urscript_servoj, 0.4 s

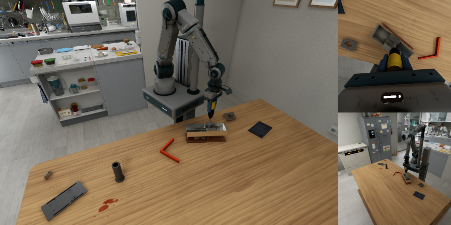R joints -65 20 33 125 -18 38 14, 35 394 236, 0 1 -100, 100 9 0, 34. Torso joints 573. Base. Camera 744 870 811, -52 -62 -59, -76 65 -2
servoj([-1.1332, 0.3494, 0.5735, 2.1860, -0.3060, 0.6716, 0.2498])
rq_move(175)
set_torso([0.573])
set_base([0.000, 0.000, 0.0000])

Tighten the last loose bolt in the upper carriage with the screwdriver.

servoj([-1.1327, 0.3572, 0.5729, 2.1868, -0.3056, 0.6681, 0.2484])
rq_move(199)
set_base([0.000, 0.000, 0.0002])
